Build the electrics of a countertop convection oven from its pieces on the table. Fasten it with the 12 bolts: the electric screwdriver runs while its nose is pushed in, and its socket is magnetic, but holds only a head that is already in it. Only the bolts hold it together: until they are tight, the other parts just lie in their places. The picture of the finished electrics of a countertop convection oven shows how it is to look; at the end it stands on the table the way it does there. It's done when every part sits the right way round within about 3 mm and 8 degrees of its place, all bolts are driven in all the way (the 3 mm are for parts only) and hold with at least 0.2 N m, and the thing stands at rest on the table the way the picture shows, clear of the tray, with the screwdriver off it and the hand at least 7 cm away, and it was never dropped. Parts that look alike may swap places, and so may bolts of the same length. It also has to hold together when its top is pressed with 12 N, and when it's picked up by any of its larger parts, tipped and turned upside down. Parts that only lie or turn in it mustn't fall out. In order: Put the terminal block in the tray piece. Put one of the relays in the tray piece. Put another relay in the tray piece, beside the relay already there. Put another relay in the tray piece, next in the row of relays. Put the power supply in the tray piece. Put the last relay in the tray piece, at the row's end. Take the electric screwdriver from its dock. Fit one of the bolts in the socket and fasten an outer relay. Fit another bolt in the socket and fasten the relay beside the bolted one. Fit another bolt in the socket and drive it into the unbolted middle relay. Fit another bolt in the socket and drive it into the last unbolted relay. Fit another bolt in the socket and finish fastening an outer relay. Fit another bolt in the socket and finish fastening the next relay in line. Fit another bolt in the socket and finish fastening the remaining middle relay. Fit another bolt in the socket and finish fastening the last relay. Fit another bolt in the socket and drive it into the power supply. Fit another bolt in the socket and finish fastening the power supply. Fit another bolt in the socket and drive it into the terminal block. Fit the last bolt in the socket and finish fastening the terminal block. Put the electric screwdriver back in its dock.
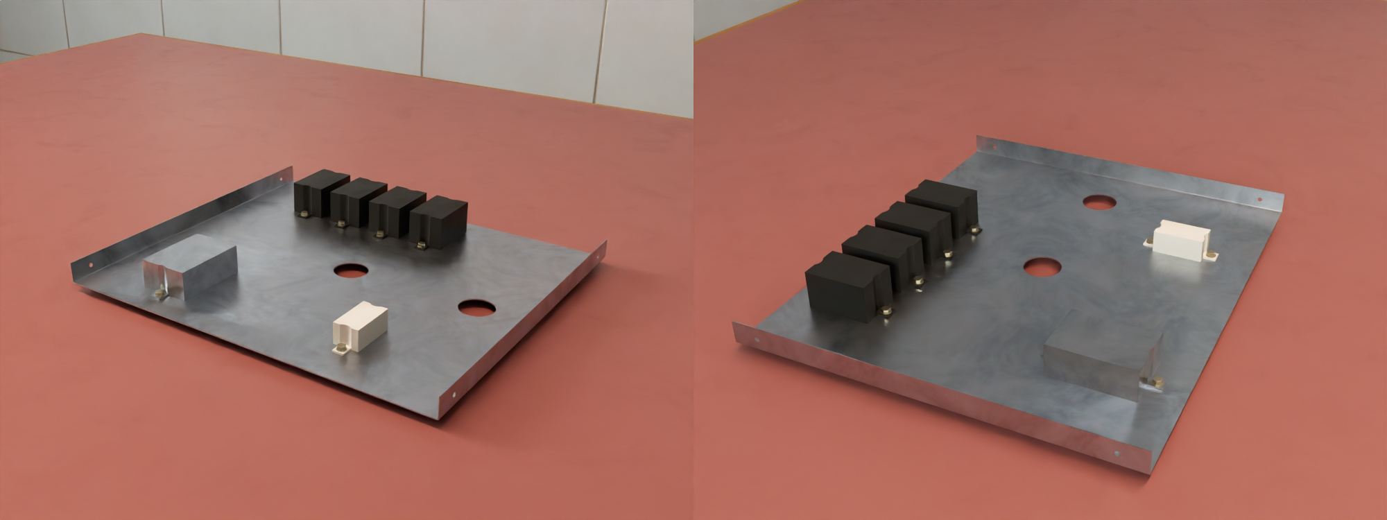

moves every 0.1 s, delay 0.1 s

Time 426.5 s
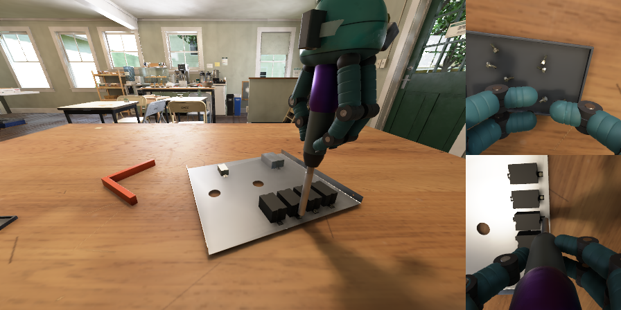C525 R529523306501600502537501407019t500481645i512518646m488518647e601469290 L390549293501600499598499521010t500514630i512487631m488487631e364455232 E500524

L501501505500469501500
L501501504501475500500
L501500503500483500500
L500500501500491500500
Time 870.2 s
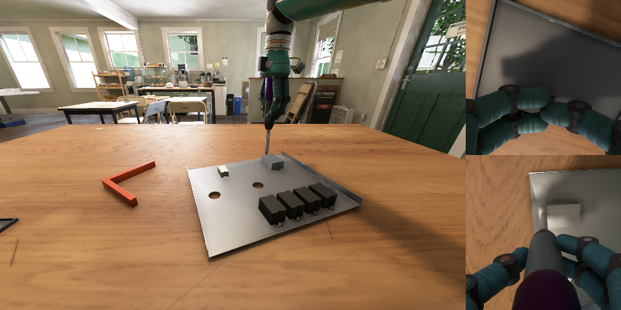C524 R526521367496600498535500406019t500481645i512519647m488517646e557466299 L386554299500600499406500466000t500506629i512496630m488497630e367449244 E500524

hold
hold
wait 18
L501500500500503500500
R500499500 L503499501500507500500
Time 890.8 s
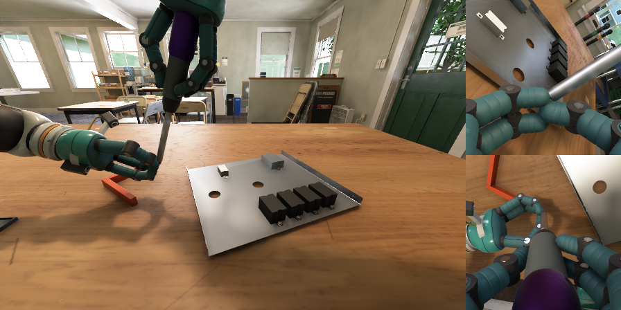C525 R477506319466594491594532487019t500481645i512519647m488517646e564473301 L465542317594534511533426441000t500505629i512496630m488497630e373484259 E500524

Lt500498499
hold
Lt500499499i500501499m500501499
L500501500i500501500
L499503500m500501500
L498505500t500499500m500501500
L498507500t500499500
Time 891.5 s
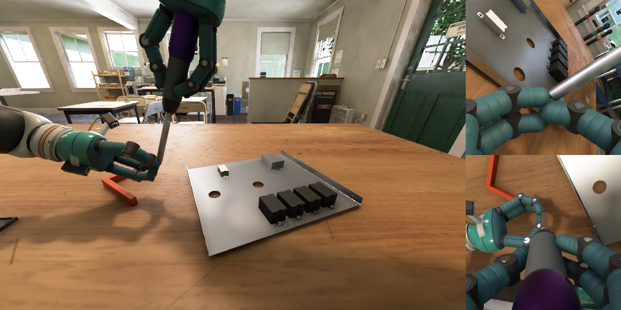C525 R477507319467594491594532487019t500481645i512519647m488517646e564473301 L465543317594534510533426441000t500506629i512497630m488497630e374484259 E500524

L497509499
L497509499t500501500i500499500m500500499
L498506499m500500499
Lm500500499
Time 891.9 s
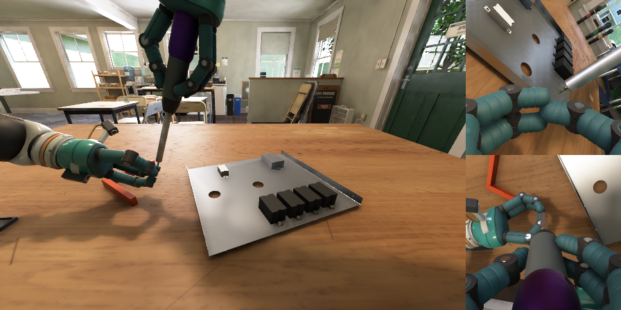C525 R477506319466594491594532487019t500481645i512519647m488517646e564473301 L464547317594534511533426441000t500506629i512497630m488496630e374486259 E500524

Lt500499500m500501500
Lt500499500m500500501
hold
Li500501500
Lm500501499
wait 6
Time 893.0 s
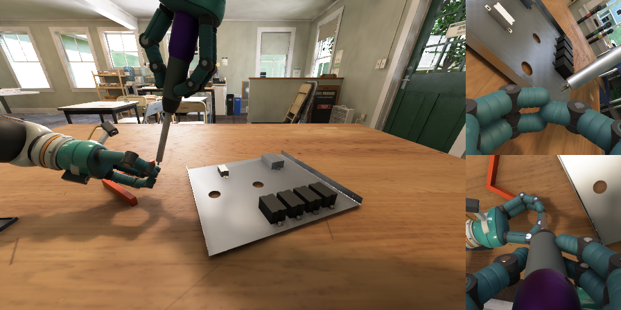C525 R477506319466594491594532487019t500481645i512519647m488517646e564473301 L464547317594534510533426441000t500506629i512497631m488496630e374487259 E500524

hold
hold
hold
hold
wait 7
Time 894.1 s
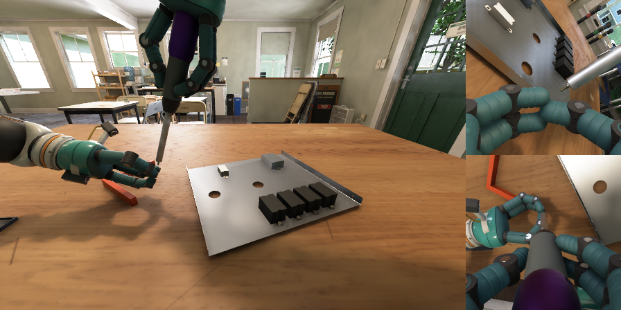C525 R477506319466594491594532487019t500481645i512519647m488517646e564473301 L464547317594534510533426441000t500506629i512497631m488496630e374487259 E500524

hold
hold
hold
hold
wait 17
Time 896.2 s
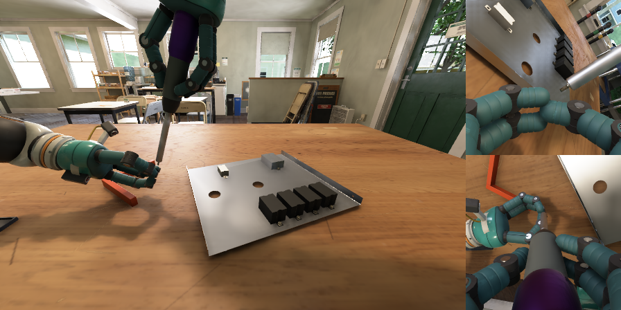C525 R477506319466594491594532487019t500481645i512519647m488517646e564473301 L464547317594534510533426441000t500506629i512497631m488496630e374487259 E500524

hold
hold
hold
hold
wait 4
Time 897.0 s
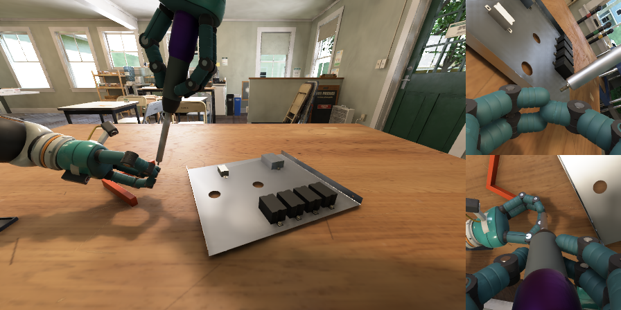C525 R477506319466594491594532487019t500481645i512519647m488517646e564473301 L464547317594534510533426441000t500506629i512497631m488496630e374487259 E500524

hold
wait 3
R502499503499503499500 L496500500495498501500t500501500i500499500m500499500
R503500507498507498500 L491501499489494502500t500503500i500496500m500497500
R506502514497513495500 L483502498481489504500t500505500i500494500m500495500e496479496
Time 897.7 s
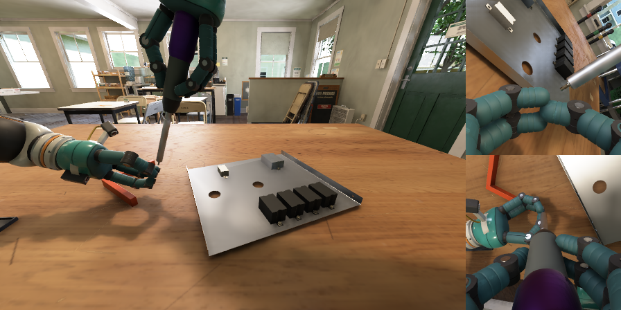C525 R477506320467594491594532485019t500481645i512519647m488517646e564473301 L463547317593535511534425444000t500506629i512496631m488496630e374486259 E500524

R509503522496520492500 L475502497473485506500m500495500
R512503530495527491500 L470501498470483507500
R514508535494532489500 L469504496469483508500i500498500
R514506537495534489500 L469501498470481507500
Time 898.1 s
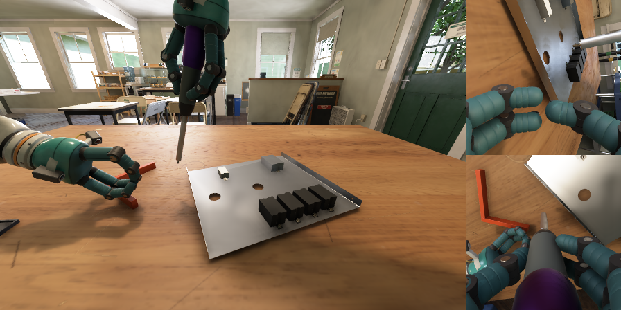C524 R482505329474596494588521456019t500481645i512519647m488517646e561466299 L454544316588546513548414481003t500511629i512491631m488491630e371472257 E500524

R513506536496534489500 L470501497471479506500
R513508533497532490500 L471501495472478506500
R511509530499529491500 L471501496472477507500
R509513523500522492500 L471502496473476507500
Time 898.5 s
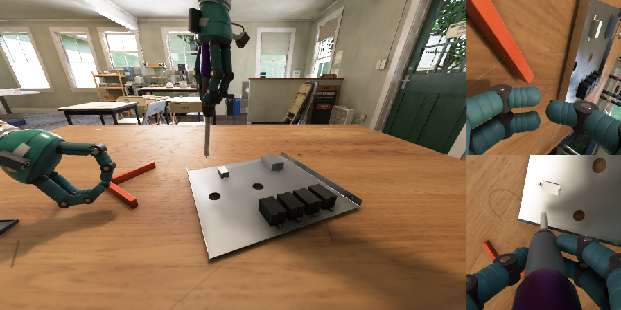C524 R488508344488599496557504418019t500481645i512519647m488517646e551462298 L441545314578560515553422534004t500511629i512490631m488490631e370462254 E500524

R506516515500515495500 L471502496474475506500
R503518509500508497500 L470503496475473505500
R501518503 L470502496477471506500e500482494
R500514500e503511501 L471502496478471506500
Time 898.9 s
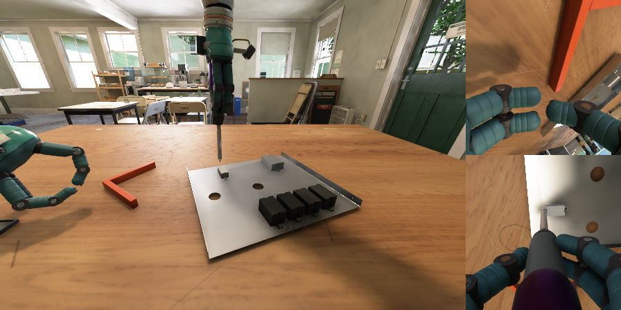C524 R491515352496600497535499406019t500481645i512519647m488517646e542463297 L428546313566573516537449578004t500511629i512490631m488490631e369454251 E500524

R500508500 L471502497479471506500
R501508500 L472507495479470505500e496499490
L473499499483468505500e495498485
R499499499 L472504494483467505500
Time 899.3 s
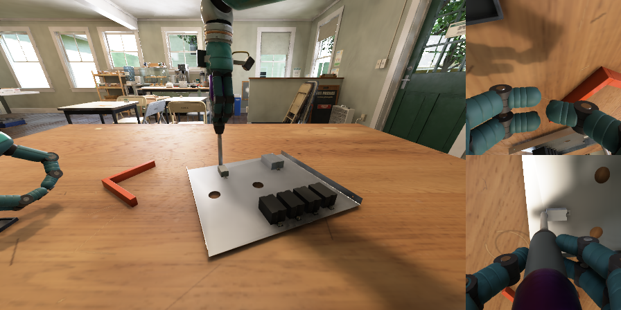C524 R491519352496600498535499407019t500481645i512519647m488517646e542465297 L415547311552583518500479598004t500511629i512490631m488490631e368449246 E500524

L473504495484467505500e497499490
Re499495498 L472501497486466505500
L472504495486466505500e497499492
L472503496488466505500
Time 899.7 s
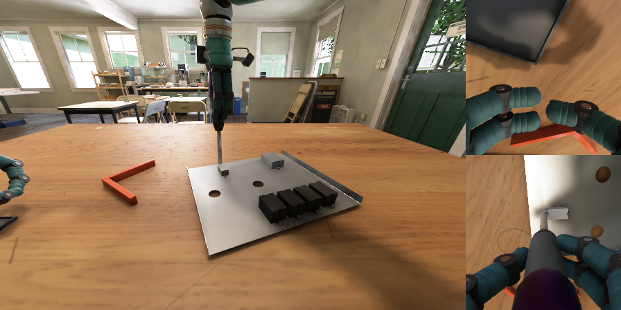C525 R490523353496600498537499407019t500481645i512519647m488517646e542470299 L402553308536591519452500588004t500511629i512490631m488490631e367452241 E500524

L471504495490465505500
L473500498492464505500
L472501497492464505500
L471502497494463505500
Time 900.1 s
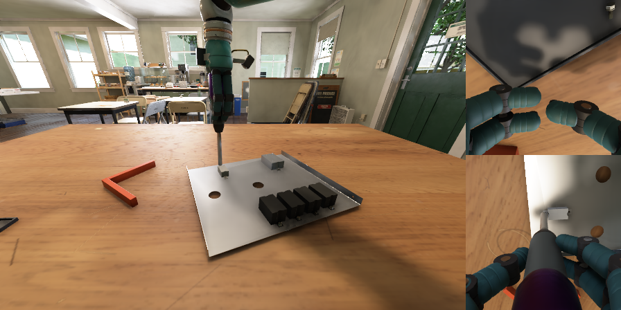C524 R491519352496600498536499407019t500481645i512519647m488517646e543465297 L390550307519596519416507553004t500511629i512490631m488490631e366447238 E500524

L470504498497463505500
L471504497499464505500
L471503497499464505500
L475503497499468504500
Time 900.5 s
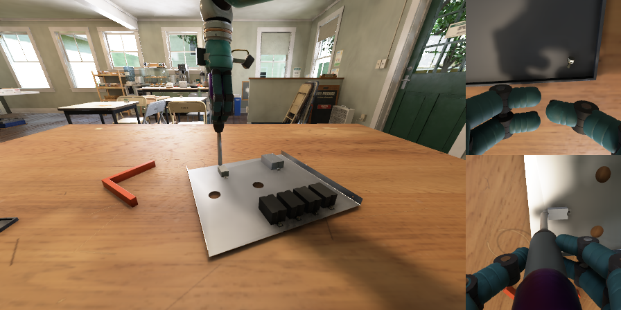C524 R491519352496600498536499407019t500481645i512519647m488517646e543465297 L376551306502598519400502501004t500511629i512490631m488490631e366447237 E500524

L480505498500475503500
L488508499500486502500
L495511500500495501500
L500511500
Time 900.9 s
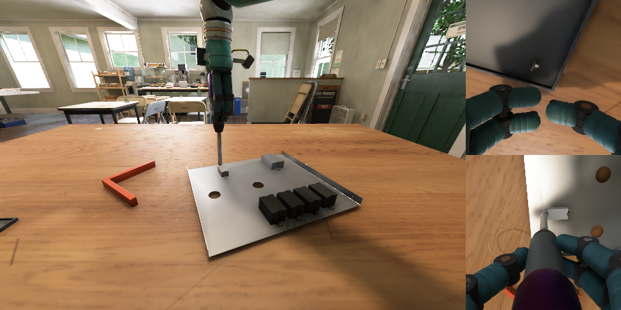C524 R491519352496600498536499407019t500481645i512519647m488517646e542465297 L367553305491598517406497465004t500511629i512490631m488490631e366448238 E500524

L500508499
L501505498500500500500
L502503496
L502501495
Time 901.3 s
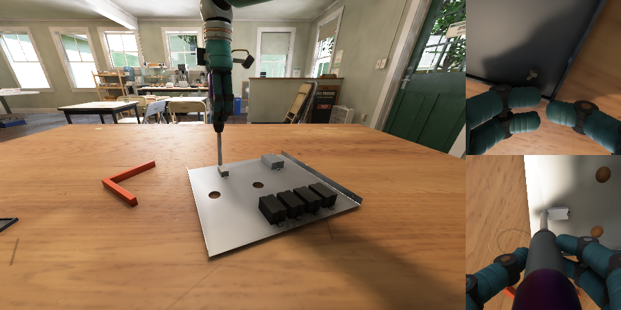C524 R491519352496600498536499407019t500481645i512519647m488517646e542465297 L367557305490598516407497464004t500511629i512490631m488490631e366449240 E500524

L502500495
L502500496
L502500496
L502500495
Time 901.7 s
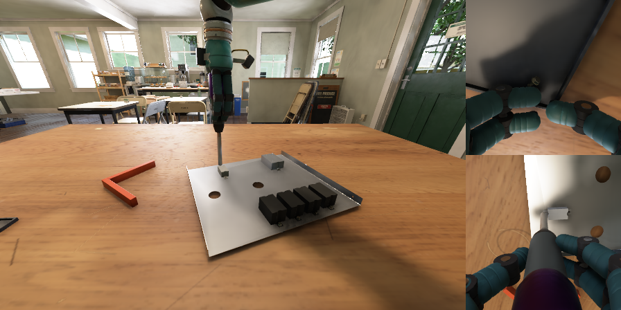C524 R491519352496600498536499407019t500481645i512519647m488517646e543465297 L368557303490598516407497465004t500511629i512490630m488490631e366449239 E500524

L502500495
L502500495
L502500496
L501500496
